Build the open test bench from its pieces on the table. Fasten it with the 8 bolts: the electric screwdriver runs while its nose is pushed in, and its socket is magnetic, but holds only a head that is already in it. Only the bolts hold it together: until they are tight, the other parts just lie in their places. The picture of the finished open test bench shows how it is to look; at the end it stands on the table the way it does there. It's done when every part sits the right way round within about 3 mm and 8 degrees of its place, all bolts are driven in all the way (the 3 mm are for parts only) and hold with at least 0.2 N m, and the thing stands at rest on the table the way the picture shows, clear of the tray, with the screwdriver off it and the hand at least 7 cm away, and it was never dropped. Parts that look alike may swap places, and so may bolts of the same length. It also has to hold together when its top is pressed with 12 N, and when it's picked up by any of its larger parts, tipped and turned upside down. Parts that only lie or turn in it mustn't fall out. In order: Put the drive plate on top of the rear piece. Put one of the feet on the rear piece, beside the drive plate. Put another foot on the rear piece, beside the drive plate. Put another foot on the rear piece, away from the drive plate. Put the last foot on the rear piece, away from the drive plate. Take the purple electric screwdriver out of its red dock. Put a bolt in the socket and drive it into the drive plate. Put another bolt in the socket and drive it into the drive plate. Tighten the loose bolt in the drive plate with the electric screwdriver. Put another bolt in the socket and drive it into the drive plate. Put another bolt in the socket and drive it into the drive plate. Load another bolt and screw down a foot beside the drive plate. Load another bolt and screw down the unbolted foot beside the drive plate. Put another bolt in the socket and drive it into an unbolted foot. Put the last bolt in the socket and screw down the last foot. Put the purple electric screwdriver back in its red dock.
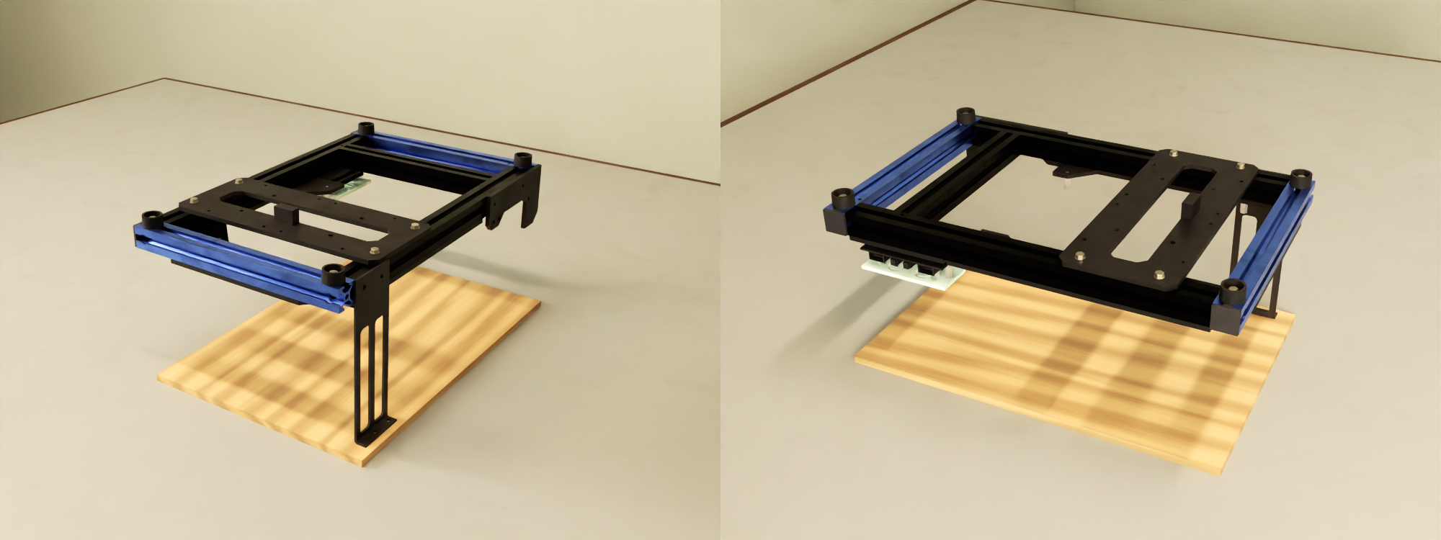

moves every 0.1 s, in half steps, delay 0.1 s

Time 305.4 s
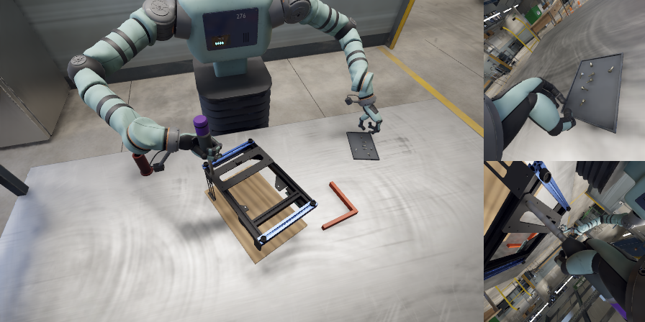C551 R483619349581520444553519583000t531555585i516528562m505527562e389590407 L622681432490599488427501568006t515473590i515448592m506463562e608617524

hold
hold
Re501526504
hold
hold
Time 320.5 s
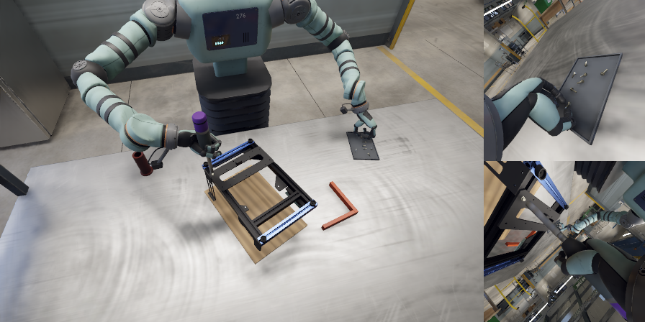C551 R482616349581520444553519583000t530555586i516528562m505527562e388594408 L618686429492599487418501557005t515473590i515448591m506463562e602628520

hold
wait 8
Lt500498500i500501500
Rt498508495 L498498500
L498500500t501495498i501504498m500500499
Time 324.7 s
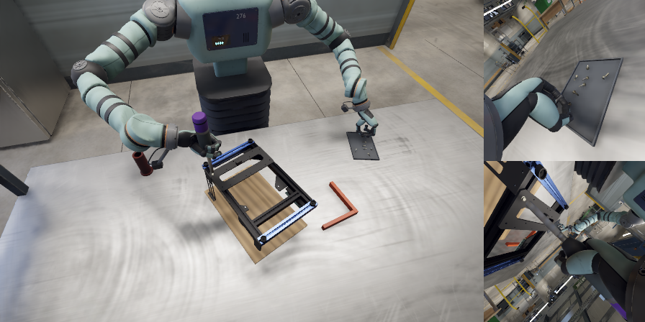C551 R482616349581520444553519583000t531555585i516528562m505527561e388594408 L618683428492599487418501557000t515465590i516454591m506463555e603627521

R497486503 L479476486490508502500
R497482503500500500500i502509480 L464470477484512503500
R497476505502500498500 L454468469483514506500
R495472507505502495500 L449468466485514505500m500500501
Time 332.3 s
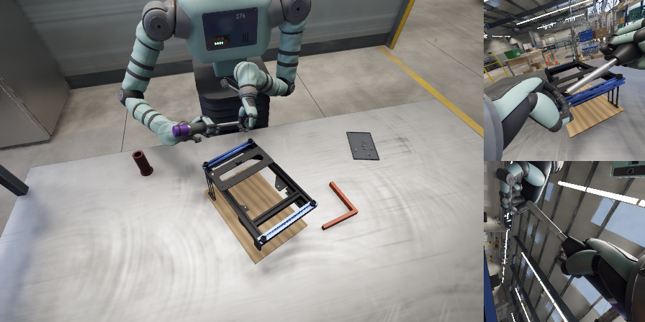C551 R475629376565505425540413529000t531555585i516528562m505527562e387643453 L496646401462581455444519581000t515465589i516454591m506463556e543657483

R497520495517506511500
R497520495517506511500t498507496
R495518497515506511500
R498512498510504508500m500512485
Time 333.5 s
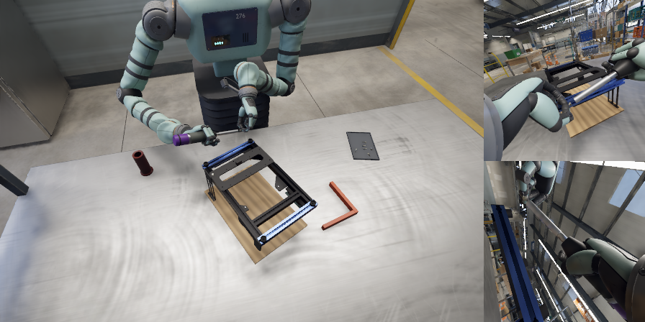C551 R473638374558526423551414510000t531555586i516528562m505527562e385642455 L496646401462581455444519581000t515465589i516454591m506463556e543657483

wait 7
Rm500512485
Rt497507496
hold
hold
hold
hold
R503496503
R506498507
R508498508
R508498508
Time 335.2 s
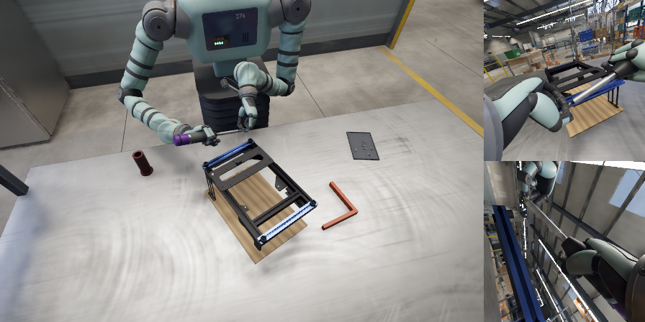C551 R473639374558526423551414510000t531555586i516528562m505527562e385642455 L496647401462581455444519581000t515465589i516454591m506463556e543657483

R508498506
hold
R503496503m499512485
R503496503
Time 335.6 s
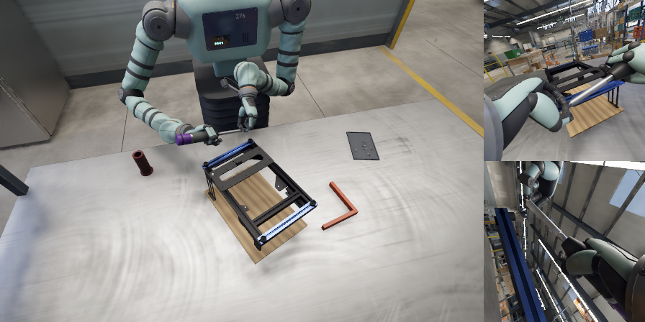C551 R475639375558526423551414510000t531555586i516528562m505527562e386643456 L496646401462581455444519581000t515465589i516454591m506463556e543657483

hold
R503496503
R503496503498498498500
R503492503491496496500i502509481
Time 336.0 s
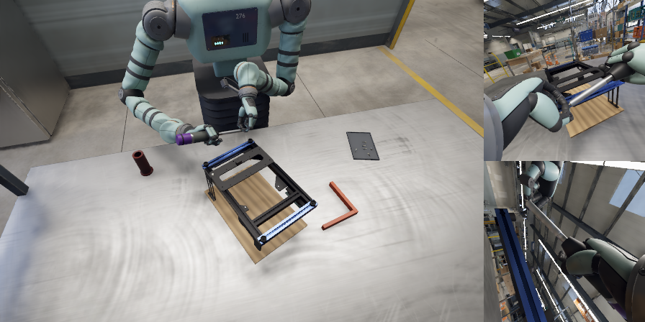C551 R475639375559525423550414510000t531555586i516528562m504527562e386643456 L496646401462581455444519581000t515465589i516454591m506463556e543657483

R505490503484494491500m501512484
R505490503481494490500
hold
R500500502510502506500
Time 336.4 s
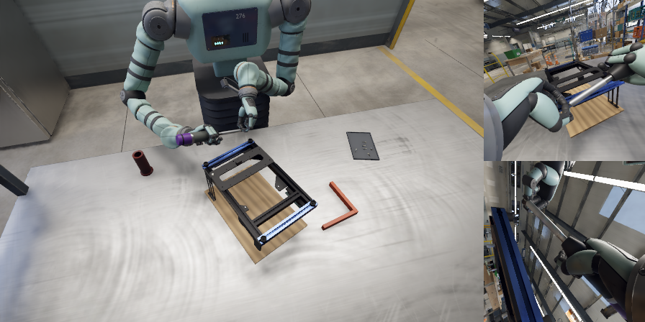C551 R476638375563513423544413522000t531555586i516528562m505527561e388644454 L496647401462581455444519581000t515465589i516454591m506463556e543657483

R498504502524508515500
R497506505526510517500
R497504505524510517500t498507495m500513485
R499504504522508516500
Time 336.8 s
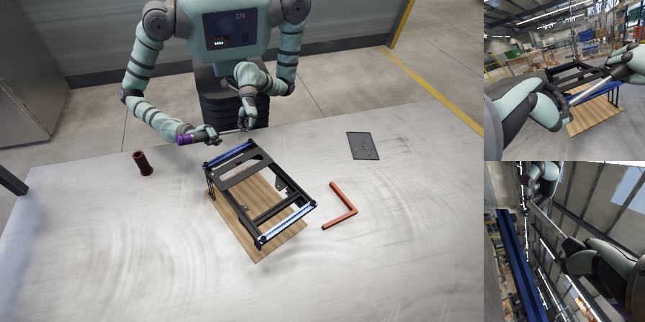C551 R475640375557530424553415506000t531555586i516528562m505527561e386643456 L496646401462581455444519581000t515465589i516454591m506463556e543657483

R499502504515506511500
R501496504503502503500
R505492503493496495500
R507492503486494491500
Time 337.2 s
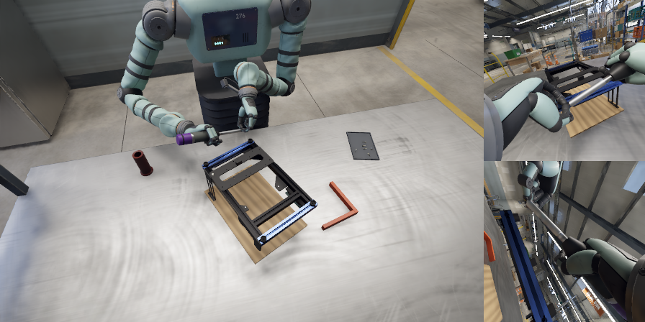C551 R474641376553538424556418498000t531555585i516528562m505527561e385643457 L496647401462581455444519581000t515466589i516454591m506463556e543657483

R505490503481494490500
R505488503479492490500
R505488503479492488500
R504488501479492488500t497506496
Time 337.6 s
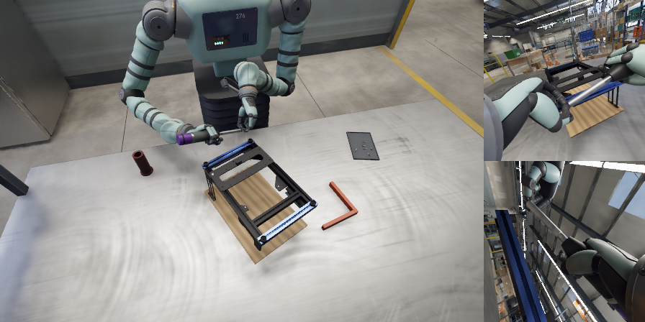C551 R475639375559525423550414511000t531555585i516528562m505527561e387644456 L496646401462581455444519581000t515466589i516454591m506463556e543657483

R502490502486494493500
R498496498500500502500t497506497
R493498497512504508500
R489498498517506511500
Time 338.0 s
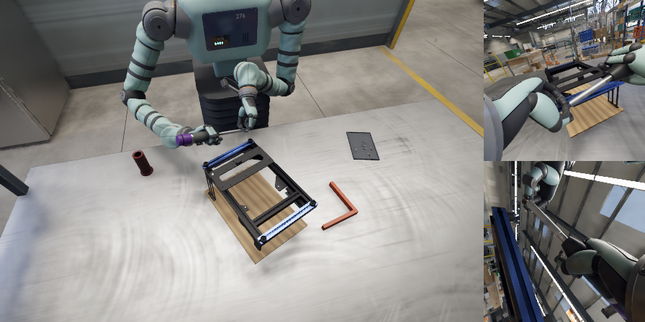C551 R475638375562516423546413519000t531555585i516528562m505527561e388644454 L496647401462581455444519581000t515466590i516454591m506463556e543657483

R489498498515506511500
R491494498510504506500 Li500502500
R494488499 Lt500499500i500501500
R498480500500500502500
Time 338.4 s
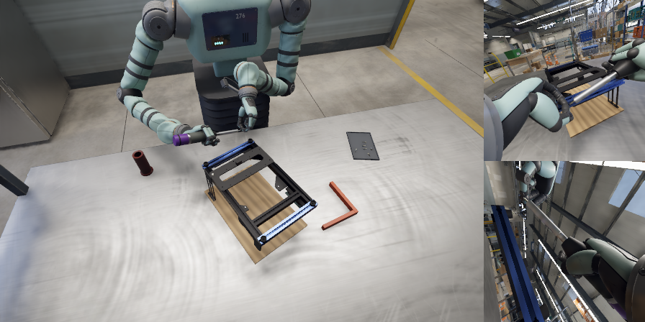C551 R473638374559526423550414510000t531555586i516528562m505527561e385642455 L496646401462581455444519581000t515465589i516455591m506463556e543657483

R503498503
hold
Rt498506496m500513486
R500494502
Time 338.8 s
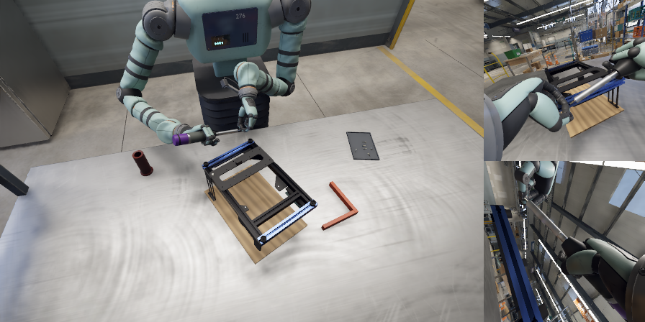C551 R473638374559526423551414510000t531555586i516528562m505527561e385642455 L496646401462581455444519581000t515465590i516455591m506463556e543657483

hold
hold
R505482503
R509454504
R510446506
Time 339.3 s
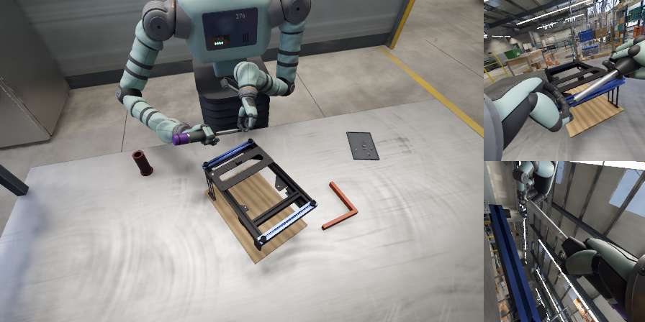C551 R473638374558526423551414510000t531555585i516528562m505527562e385642455 L496647401462581455444519581000t515465590i516455591m506463556e543657483

R508460506
R505478505
R503490503m499513485
hold
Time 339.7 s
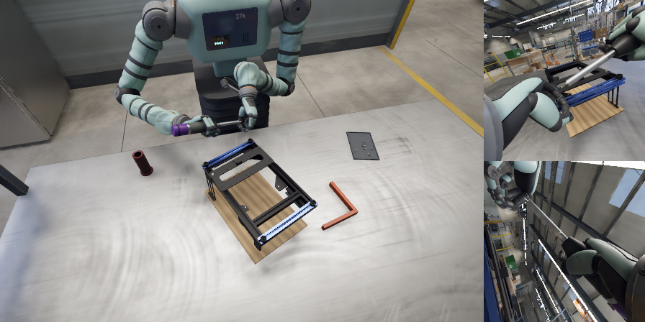C551 R474629374558526423551414510000t531555585i516528562m505527562e384641453 L496646401462581455444519581000t515465590i516455591m506463556e543657483

hold
hold
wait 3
Rm500513485
hold
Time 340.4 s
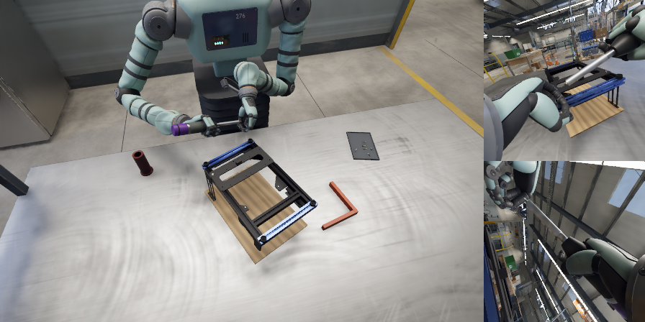C551 R474629374559526423551414510000t531555585i516528562m504527562e384641453 L496646401462581455444519581000t515465590i516455591m506463556e543657483

hold
hold
Rt497506497m501513485
hold
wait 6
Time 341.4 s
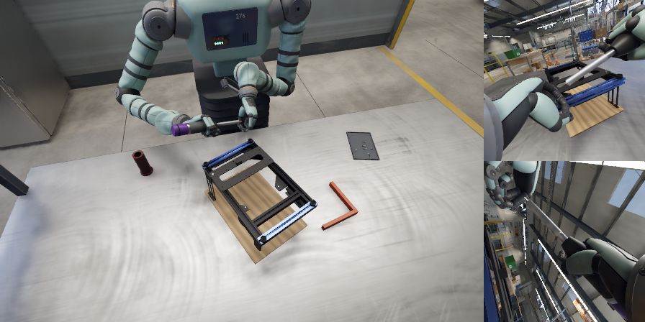C551 R474629374559526423551414510000t531555586i516528562m505527562e384641453 L496646401462581455444519581000t515465590i516455591m506463556e543657483

Rm499513485
hold
Ri501509481
hold
hold
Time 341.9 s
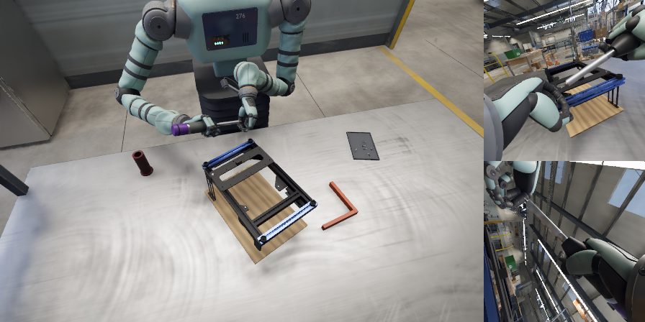C551 R474629374559526423551414510000t531555586i516528562m504527562e384641453 L496646401462581455444519581000t515465590i516455591m506463556e543657483

hold
hold
hold
Ri502509481m501513485
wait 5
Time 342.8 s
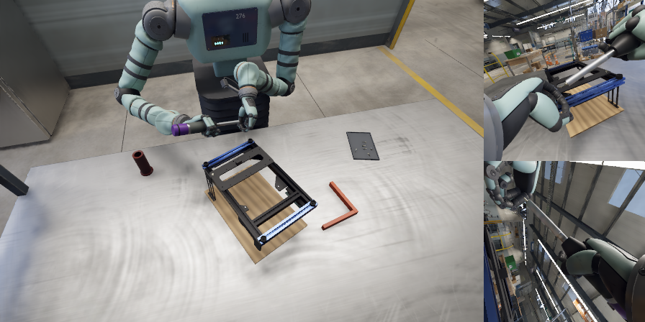C551 R474629374559526423551414510000t531555586i516528562m505527562e384641453 L496646401462581455444519581000t515465590i516455591m506463556e543657483

Rt498506496
hold
hold
hold
Rm499513485
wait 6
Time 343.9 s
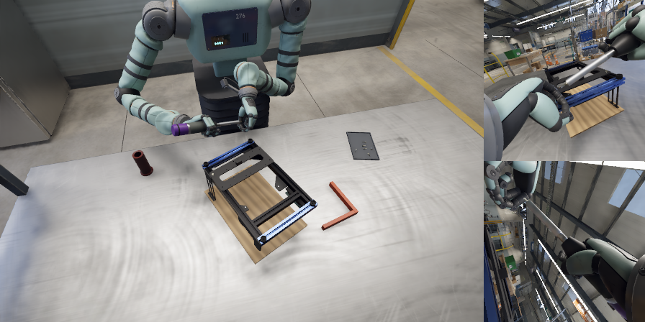C551 R474629374559526423551414510000t531555586i516528562m504527562e384641453 L496646401462581455444519581000t515465590i516455591m506463556e543657483

hold
Rm501513485
hold
hold
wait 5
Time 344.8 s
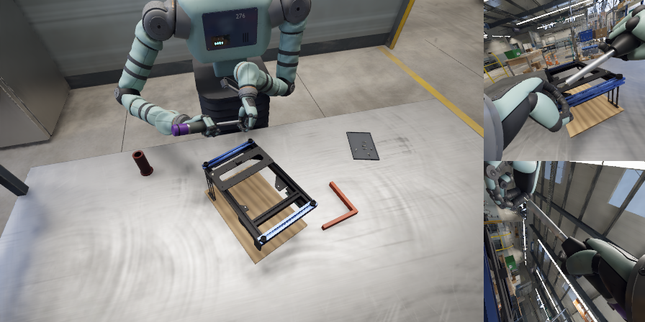C551 R474629374559526423551414510000t531555586i516528562m505527562e384641453 L496646401462581455444519581000t515465590i516455591m506463556e543657483

Ri502509481
Rm499513485
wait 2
R500494502 L505498503
R498494500 L517502504t500502500i500498500m500500502
R496492499 L536506506502500498500t499506501i499494501m499499503
R500486498498498502500 L558512510505498495500t500508501i499493501m499500504e540502516
